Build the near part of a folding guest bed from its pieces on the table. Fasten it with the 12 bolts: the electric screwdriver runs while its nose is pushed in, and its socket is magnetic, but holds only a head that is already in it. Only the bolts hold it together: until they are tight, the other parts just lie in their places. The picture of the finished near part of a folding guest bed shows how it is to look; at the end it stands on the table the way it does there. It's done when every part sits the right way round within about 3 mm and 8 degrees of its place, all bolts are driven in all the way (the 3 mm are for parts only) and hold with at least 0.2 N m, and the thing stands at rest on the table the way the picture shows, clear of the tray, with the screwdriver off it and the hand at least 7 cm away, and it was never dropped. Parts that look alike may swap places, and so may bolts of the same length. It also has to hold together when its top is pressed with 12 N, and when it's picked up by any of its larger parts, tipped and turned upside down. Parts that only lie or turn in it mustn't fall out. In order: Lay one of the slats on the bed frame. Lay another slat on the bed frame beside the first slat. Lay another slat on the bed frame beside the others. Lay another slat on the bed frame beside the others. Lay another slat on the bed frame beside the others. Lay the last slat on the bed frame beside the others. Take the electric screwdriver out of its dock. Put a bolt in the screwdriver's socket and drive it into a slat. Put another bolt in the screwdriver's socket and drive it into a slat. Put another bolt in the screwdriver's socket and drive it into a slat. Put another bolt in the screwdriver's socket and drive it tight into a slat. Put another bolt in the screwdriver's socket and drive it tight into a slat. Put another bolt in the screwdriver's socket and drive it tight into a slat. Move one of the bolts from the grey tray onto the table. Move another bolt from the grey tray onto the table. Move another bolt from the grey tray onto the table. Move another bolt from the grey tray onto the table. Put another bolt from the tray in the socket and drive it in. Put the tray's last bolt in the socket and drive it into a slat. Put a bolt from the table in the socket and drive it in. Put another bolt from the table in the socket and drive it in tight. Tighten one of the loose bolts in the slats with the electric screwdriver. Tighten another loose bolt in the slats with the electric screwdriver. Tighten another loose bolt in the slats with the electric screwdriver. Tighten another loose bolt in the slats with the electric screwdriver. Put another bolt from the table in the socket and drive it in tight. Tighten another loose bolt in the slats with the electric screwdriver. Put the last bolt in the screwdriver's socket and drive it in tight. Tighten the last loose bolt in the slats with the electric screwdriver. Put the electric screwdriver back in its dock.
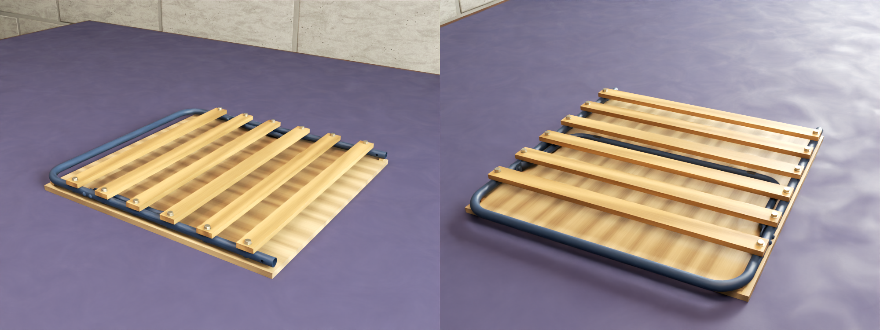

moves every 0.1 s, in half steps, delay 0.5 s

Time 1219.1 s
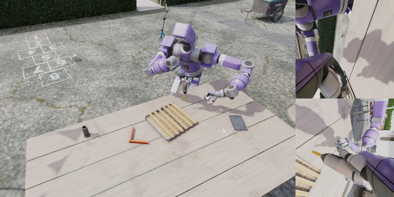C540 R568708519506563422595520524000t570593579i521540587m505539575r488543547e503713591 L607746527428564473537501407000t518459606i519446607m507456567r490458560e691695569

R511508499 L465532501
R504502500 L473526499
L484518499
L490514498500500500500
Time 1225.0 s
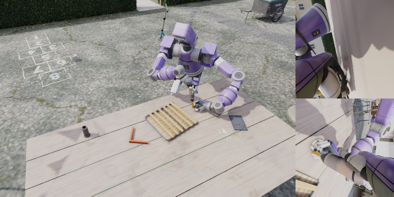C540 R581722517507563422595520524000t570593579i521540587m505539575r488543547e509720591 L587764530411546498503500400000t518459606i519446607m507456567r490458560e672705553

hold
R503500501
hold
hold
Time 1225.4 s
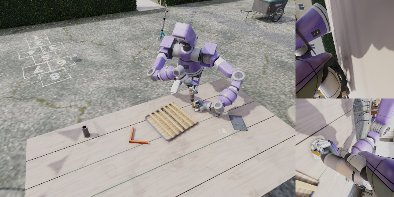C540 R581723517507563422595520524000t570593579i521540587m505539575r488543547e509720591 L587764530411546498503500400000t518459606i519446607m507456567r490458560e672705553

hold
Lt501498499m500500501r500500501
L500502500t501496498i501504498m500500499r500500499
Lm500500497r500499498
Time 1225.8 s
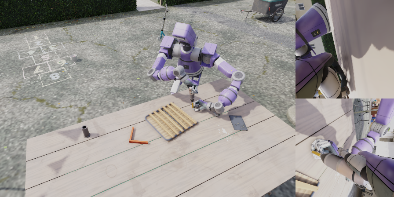C540 R581723517507563423595520524000t569593579i521540587m505539575r488543547e509720591 L587764530411546498503500400000t518459606i519446607m507456567r490458560e672705553

Li501505498
Lm500500497r500499497
Lm500499498
hold
hold
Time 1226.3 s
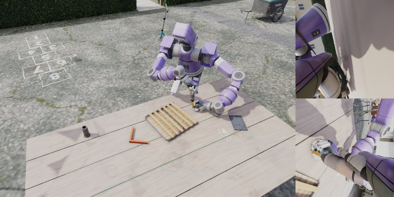C540 R581723517507563423595520524000t569593579i521540587m505539575r488543547e509720591 L587764530411546498503500400000t518459606i519446607m507456566r490458559e672705553

R499502498
R499504498
R501506497
R502506499
R502506499
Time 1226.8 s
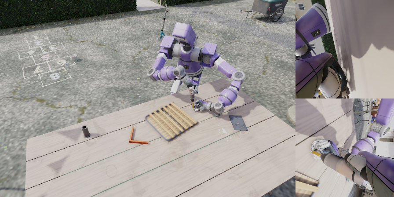C540 R581723518507563423595520524000t569593579i521540587m505539575r488543547e509720591 L587764530411546498503500400000t518459606i519446607m507455563r490457556e672705553

R502506499
R502506499
R502506499
hold
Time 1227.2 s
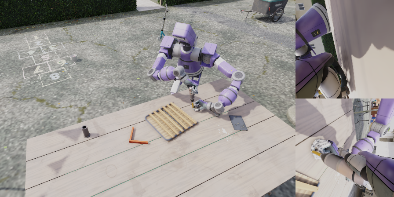C540 R581723517507563423595519524000t569594579i521540587m505539575r488543547e509720591 L587764530411546498503500400000t518459606i519446608m507455563r490457556e672705553

hold
hold
hold
hold
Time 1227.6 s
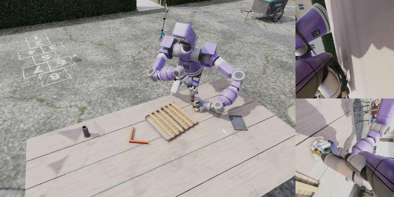C540 R581724517507564423595519525000t569594579i521540587m505539575r488543547e510720591 L587764530411546498503500400000t518459606i519446607m507455563r490457556e672705553

hold
R507502501496500506500
R518500505495502513500
R523500507494502516500 Lt502495498
R523500507494502516500
R512504492502500510500
R499510474516498501500
R483512468521496488500
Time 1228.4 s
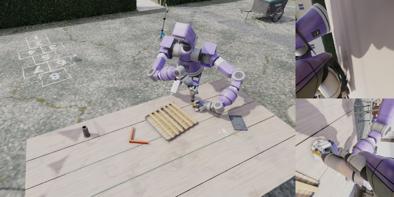C540 R583723518504563422594523524000t569594579i521540587m505539575r488543547e511719590 L587764530411546498503500400000t518459606i519446607m507455563r490457556e672705553

R471512476516496477500
R464512490508500474500
R464512499500502476500i500498494
R473508513489504481500
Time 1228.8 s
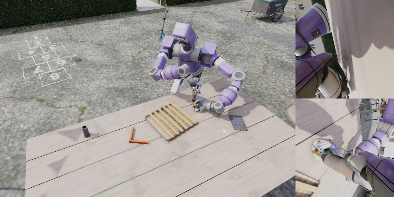C540 R585724516500566425592529526000t569594579i521540587m505539575r488543547e514715587 L587764530411546498503500400000t518459606i519446608m507455563r490457556e672705553

R482502528479506488500
R501494535476508500500
R517492532477508513500
R525494510491504518500
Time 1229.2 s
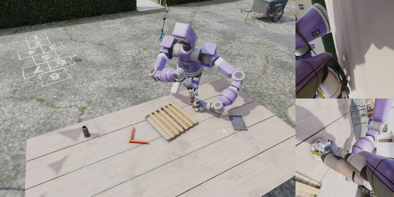C540 R579726514513570429595511528000t569594579i521540587m505539575r488543547e511720590 L587764530411546498503500400000t518459606i519446608m507455563r490457556e672705553

R522500485510498515500 Lt501497498i500503498
R514504478513498509500 Lm500500501r500500501
R506504490506498504500 Lm500501502r500501502
hold
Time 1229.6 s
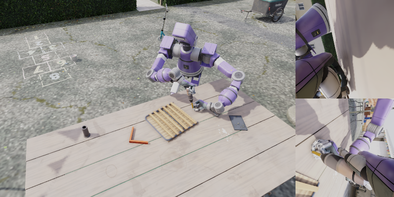C540 R578724520510558419597514522000t569594579i521540587m505539575r488543547e506726596 L587764530411546498503500400000t518459606i519446608m507455563r490457556e672705553

hold
Lt502495498i501504498m500499499r500500499
Lr500499499
R500500500 Lr500499498
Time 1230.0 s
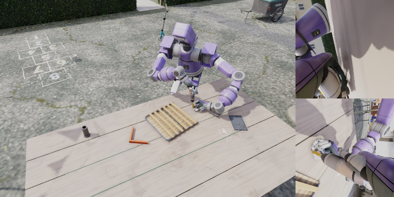C540 R581724517507564423595519525000t569594579i521540587m505539575r488543547e510721591 L587764530411546498503500400000t518459606i519446607m507455564r490457557e672705553

R498496501 Lm500500499
R498494501
R496492502
R496486502
R496480500
R496478497
